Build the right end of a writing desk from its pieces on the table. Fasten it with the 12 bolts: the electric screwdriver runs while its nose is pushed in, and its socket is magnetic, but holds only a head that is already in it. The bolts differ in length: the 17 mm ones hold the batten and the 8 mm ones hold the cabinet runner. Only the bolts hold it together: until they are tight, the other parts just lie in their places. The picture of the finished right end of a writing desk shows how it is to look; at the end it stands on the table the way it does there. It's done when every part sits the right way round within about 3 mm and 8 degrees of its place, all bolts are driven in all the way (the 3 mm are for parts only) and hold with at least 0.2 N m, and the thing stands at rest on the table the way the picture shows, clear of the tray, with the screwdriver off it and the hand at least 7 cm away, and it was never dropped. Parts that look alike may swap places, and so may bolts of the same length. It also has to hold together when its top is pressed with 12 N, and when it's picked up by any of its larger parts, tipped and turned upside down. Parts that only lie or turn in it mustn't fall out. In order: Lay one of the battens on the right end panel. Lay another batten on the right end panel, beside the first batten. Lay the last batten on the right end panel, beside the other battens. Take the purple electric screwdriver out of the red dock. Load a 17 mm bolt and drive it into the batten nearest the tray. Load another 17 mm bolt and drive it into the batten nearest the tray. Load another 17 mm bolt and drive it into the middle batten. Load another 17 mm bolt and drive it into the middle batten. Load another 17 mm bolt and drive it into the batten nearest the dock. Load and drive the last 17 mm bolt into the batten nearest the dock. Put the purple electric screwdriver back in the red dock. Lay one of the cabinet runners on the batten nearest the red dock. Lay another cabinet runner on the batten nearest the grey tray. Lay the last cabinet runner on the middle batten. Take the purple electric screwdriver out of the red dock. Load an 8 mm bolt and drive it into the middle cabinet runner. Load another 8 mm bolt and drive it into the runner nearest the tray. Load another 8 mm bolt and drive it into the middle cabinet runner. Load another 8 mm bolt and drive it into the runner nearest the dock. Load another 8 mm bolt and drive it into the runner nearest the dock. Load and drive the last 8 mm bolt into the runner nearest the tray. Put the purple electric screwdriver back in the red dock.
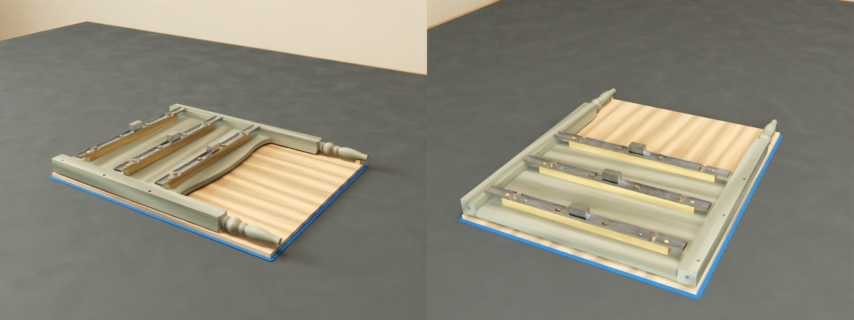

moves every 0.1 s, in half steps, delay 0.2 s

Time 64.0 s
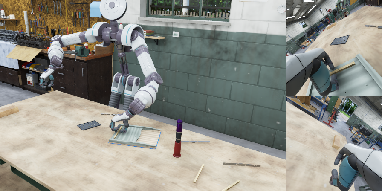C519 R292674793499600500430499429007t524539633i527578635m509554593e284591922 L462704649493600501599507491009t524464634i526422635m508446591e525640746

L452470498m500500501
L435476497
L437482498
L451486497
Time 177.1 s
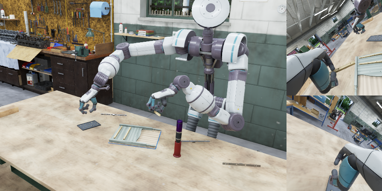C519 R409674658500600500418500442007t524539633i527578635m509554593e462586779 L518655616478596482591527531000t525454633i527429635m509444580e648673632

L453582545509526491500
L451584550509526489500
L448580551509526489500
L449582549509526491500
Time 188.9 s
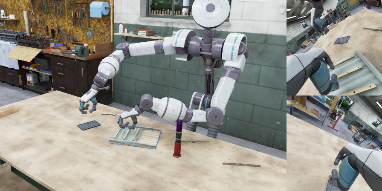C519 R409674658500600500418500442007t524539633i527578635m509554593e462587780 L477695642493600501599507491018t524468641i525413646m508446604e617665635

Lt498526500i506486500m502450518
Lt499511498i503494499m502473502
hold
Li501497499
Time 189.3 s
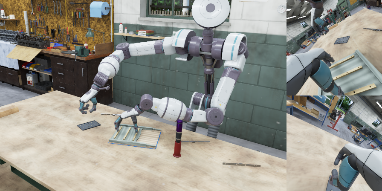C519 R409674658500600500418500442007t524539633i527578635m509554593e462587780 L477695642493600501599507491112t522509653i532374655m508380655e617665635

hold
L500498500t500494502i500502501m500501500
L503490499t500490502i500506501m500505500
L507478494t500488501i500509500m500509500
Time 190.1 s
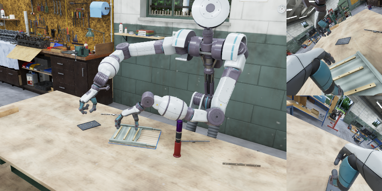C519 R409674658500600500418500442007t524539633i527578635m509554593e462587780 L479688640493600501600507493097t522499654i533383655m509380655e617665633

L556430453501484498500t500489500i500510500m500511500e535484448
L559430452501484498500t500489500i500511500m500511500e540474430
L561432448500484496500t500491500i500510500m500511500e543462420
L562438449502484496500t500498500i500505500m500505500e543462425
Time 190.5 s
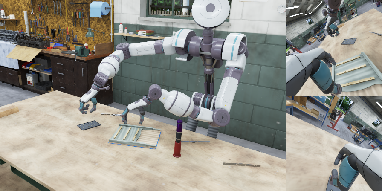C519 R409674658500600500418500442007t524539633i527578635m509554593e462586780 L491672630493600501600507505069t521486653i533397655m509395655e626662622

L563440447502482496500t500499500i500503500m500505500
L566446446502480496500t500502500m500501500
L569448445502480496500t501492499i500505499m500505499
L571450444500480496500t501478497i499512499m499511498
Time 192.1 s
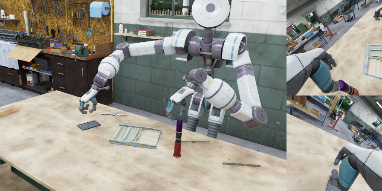C519 R409674658500600500418500442007t524539633i527578635m509554593e462586780 L554642580499600500580501560056t521480653i534404654m509404655e671651600

L542506466501488498500
L525504478501492498500
L511502490
hold
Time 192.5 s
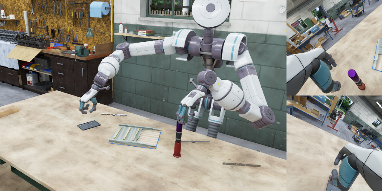C519 R409674658500600500418500442007t524539633i527578635m509554593e462586780 L564644573499600501573500568056t521480653i534404654m509404655e680650600

hold
hold
hold
hold
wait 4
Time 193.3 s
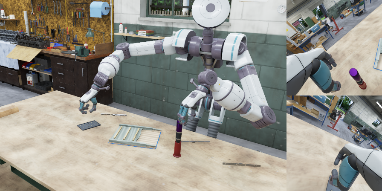C519 R409674658500600500418500442007t524539633i527578635m509554593e462586780 L564644572500600500573500568056t521480653i534404654m509404655e680650600

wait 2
L498500504
L492500512501500498500
L484502526502500496500
L474506543501500494500
L468514556501500494500
L468526556503500493500
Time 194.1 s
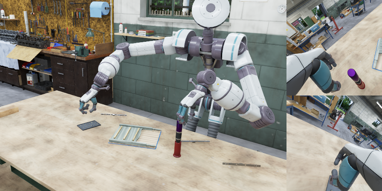C519 R409674658500600500418500442007t524539633i527578635m509554593e462586780 L562644576502600501573498568056t521480653i534404654m509404655e676651600

L474540543502500495500
L484556526502500496500
L494566513
L500568504
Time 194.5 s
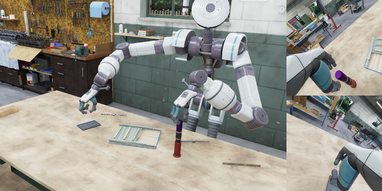C519 R409674658500600500418500442007t524539633i527578635m509554593e462586780 L556650586506600502573494568056t521480653i534404654m509404655e670655604

L502564501
L502560501
L501552503
L502542501
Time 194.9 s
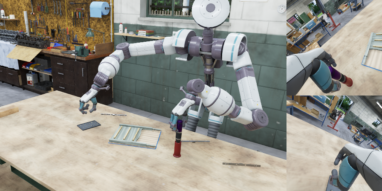C519 R409674658500600500418500442007t524539633i527578635m509554593e462586780 L556663587507600503573493568056t521480653i534404654m509404655e674658608

L502532501e515502507
L500522500
L500512500
hold
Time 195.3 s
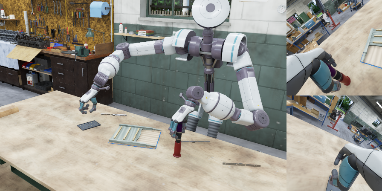C519 R409674658500600500418500442007t524539633i527578635m509554593e462586780 L556673588507600503573493568056t521480653i534404654m509404655e678660611

hold
hold
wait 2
L500504500
L500508500
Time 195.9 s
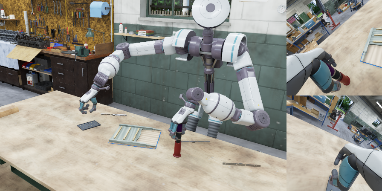C519 R409674658500600500418500442007t524539633i527578635m509554593e462586780 L556674588506600503573494568056t521480653i534404654m509404655e678660612

L500510500
L500508500
L500508500
L500510500
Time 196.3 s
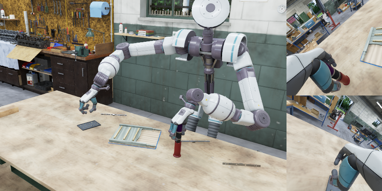C519 R409674658500600500418500442007t524539633i527578635m509554593e462586780 L556675588506600503573494568056t521480653i534404654m509404655e679660612

L500510500
L500510500
L500500500
hold
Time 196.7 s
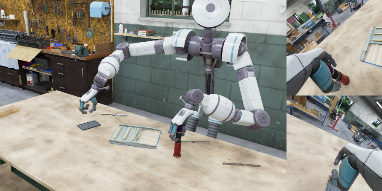C519 R409674658500600500418500442007t524539633i527578635m509554593e462586780 L556676588506600502573494568056t521480653i534404654m509404655e679661613

hold
hold
hold
hold
Lt500498500i500501500m500502499
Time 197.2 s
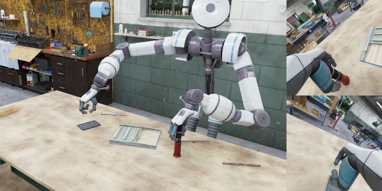C519 R409674658500600500418500442007t524539633i527578635m509554593e462586780 L556676588506600503573494568056t521480653i534404654m509404655e679661613

Li500504500m500505500
Li500508500m500508500
Li500510500m500510500
Li500511500m500511500
Li500511500m500512500
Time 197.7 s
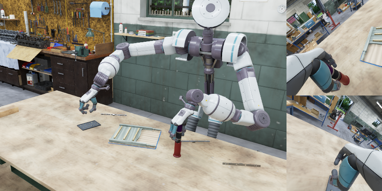C519 R409674658500600500418500442007t524539633i527578635m509554593e462586780 L556676588506600503573494568047t521479653i534411655m509412655e679661613

Li500512500m500510500
Li500505500m500501500
Lt500495499i500501499m500503498
Lt501480497i498507497m499509496
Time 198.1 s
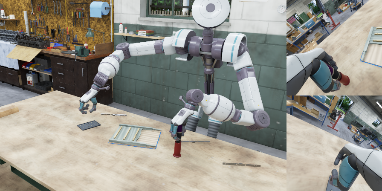C519 R409674658500600500418500442007t524539633i527578635m509554593e462586780 L555676587506600502573494568037t521479653i534421655m509421655e679661613

Lt503466492i498514495m499516493
L502500501t503465490i497519493m499520491
Lt503472491
Lt503469490i497522493m499523490
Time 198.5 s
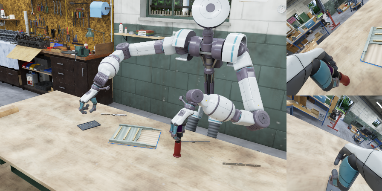C519 R409674658500600500418500442007t524539633i527578635m509554593e462586780 L556676588506600502573494568025t522468652i534422654m509422654e679661613

hold
hold
Lt502468489m497523489
hold
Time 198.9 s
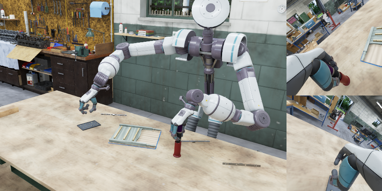C519 R409674658500600500418500442007t524539633i527578635m509554593e462586780 L556676587506600502573494568024t522468652i535424655m510423655e679661613

hold
L504498502
L504494502
L502484501t503468489
L502472501
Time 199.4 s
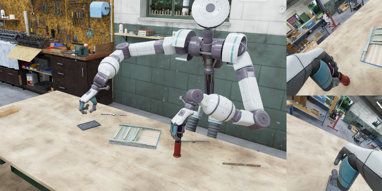C519 R409674658500600500418500442007t524539633i527578635m509554593e462586780 L555676587506600502573494568023t522468652i535424655m508424655e679661613

L502458501498500499500t503467489
L499450502
L499444502
L499438502500500500500
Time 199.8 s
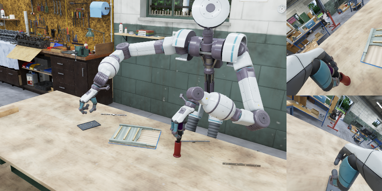C519 R409674658500600500418500442007t524539633i527578635m509554593e462586780 L556670588506600502573494568023t521468652i535425654m508424655e677659610

L499430502
L499428502
L499430502
L499440502
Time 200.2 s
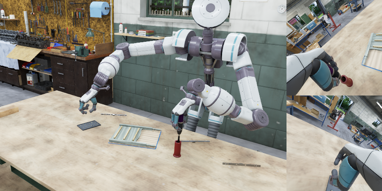C519 R409674658500600500418500442007t524539633i527578635m509554593e462586780 L556657588506600501573495568023t521469652i535425654m508424655e672656606

L500456500498500499500m500521490
L502472501
L500486500500500500500
L500494500
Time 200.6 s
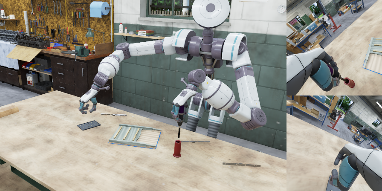C519 R409674658500600500418500442007t524539633i527578635m509554593e462586780 L556647588506600501573495568023t521469652i535425654m508424655e668654603

hold
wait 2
Lt504466488
Lt504466489 B499497500
B499494500
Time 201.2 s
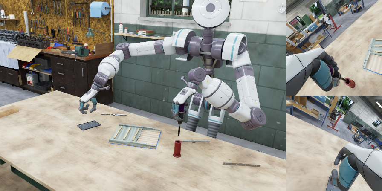C519 R409674658500600500418500442007t524539633i527578635m509554593e462586780 L556645588506600501573495568023t521469652i535426654m511424655e667653602

B498490500
B498487500
Lm497522489 B497484500
Lt505466489i495519492 B496481500
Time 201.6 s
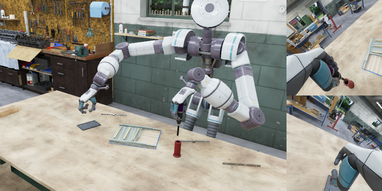C519 R407674660500600500418500442007t524539633i527578635m509554593e460586782 L553645591506600501573495568023t522469652i535426654m511424655e665653605

B495478500
B495475501
B495472501
B494470500
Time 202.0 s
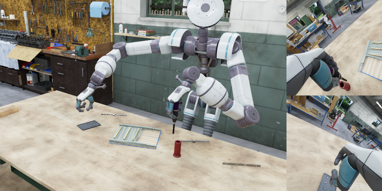C519 R400674667500600500418500442007t524539633i527578635m509554593e453586789 L547645597506600501573495568024t523469653i535425654m511424655e658653612

B494468500
B493466500
B493464501
B493463500
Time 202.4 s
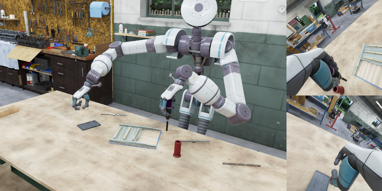C519 R391674677500600500418500442007t524539633i527578635m509554593e444586799 L537645607506600501573495568024t523469653i535425654m511424655e649653622

B493462500
B492461500
B492460501
B492460501
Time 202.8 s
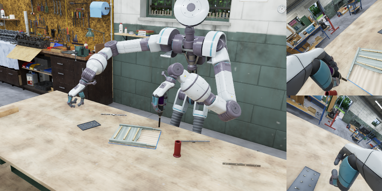C519 R379674688500600500418500442007t524539633i527578635m509554593e432586810 L526645619506600501573495568024t523469653i535425654m511424655e637653633

B492460500
B492460500
B492460500
B493461501
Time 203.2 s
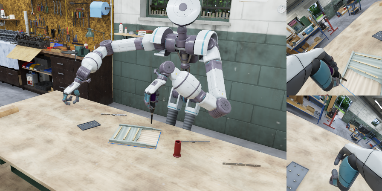C519 R369674699500600500419500442007t524539633i527578635m509554593e423586820 L516645630506600501573495569024t523469653i535425654m511424655e628653643

B493463501
B493465500
B493466500
B494468500
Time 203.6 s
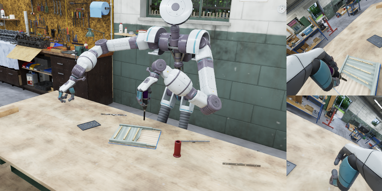C519 R356674712500600500419500442007t524539633i527578635m509554593e409586834 L503645643506600501573495569024t523469653i535425654m511424655e614653658

B494470501
B494472500
B495475500
B496478500
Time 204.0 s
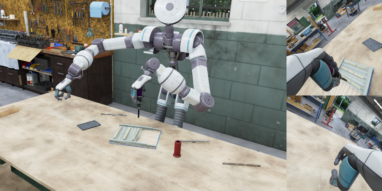C519 R348674720500600500419500442007t524539633i527578635m509554593e401586841 L495645652506600501572495569024t523469653i535425654m511424655e607653665

B496481500
B497484500
B498487500
Lm497522488 B498490500
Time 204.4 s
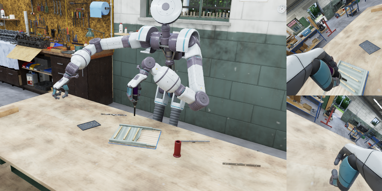C519 R341674727500600500419500442007t524539633i527578635m509554593e394586848 L488645658506600501572495569024t523469653i535425654m511424655e600653672

B499493500
hold
hold
Li495518492
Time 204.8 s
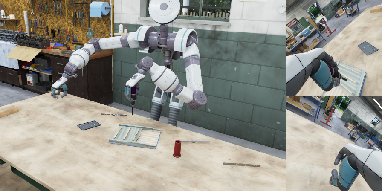C519 R338674730500600500419500442007t524539633i527578635m509554593e391586852 L485645661506600501572495569024t523469653i535426654m512424655e597653676

hold
hold
hold
hold
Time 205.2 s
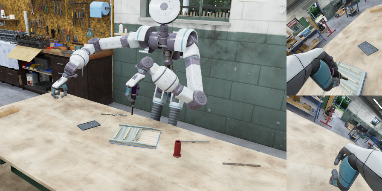C519 R339674729500600500419500442007t524539633i527578635m509554593e391586852 L486645661506600501572495569024t523470653i534425654m511424655e597653675

hold
hold
Li497518493
Lm496522488
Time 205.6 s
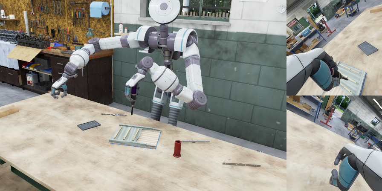C519 R339674729500600500419500442007t524539633i527578635m509554593e391586852 L486645661506600501572495569024t523470653i534425654m511424655e597653675

hold
Rt500503500i500499500
R504496495500498500500t500505500i500495500 L491498500501500498500
R509492489500496500500t500506498i500496498m500500499 L478498499503500497500
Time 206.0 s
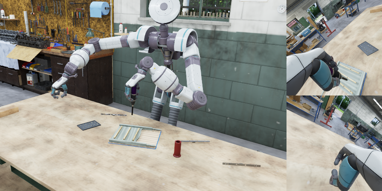C519 R339674729500600500419500442007t524539633i527578635m509554593e391586852 L486645661506600501572495569024t523469653i535425654m510425655e597653675

R520494476500490500500t501512495i502489495m500500497 L460498497507500494500
R533502462500484500500t502518490i503484490m500499496 L442498493508500493500
R549514445500474500500t502517492i503485492m500500496 L423498491509500489500
R558522434500468500500t499493504i498506505m500500503 L410500490512500488500
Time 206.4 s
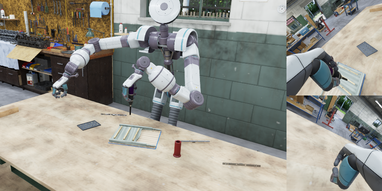C519 R342673726500600500422500438000t525548631i528570632m509554591e391587851 L480645660509600504572491569024t523469653i535425654m510425655e591653675

R564530426500464500500m500500503 L406502490512500488500
R567530425500464500500i499506504m500500503e493522448 L406502490512500488500
R570532424500464500500m500501501 L407504493512500488500e406456490
R570530424498462499500 L408502494514500489500e424432470
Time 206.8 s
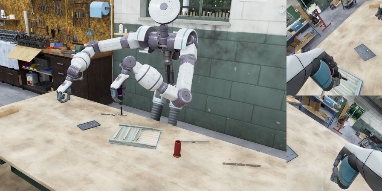C519 R356679710499600501441500419000t524545633i527572635m509554592e389592840 L459646658519597515570476567024t523469653i535425654m510425655e565646673

R570532424498462499500 L407504491512500488500e436410453
R568534423498464499500 L408506489511500490500e436400453
R567536425500464500500 L415506490510500492500e439406466
R563534428500464500500 L427504491510500493500e445416477
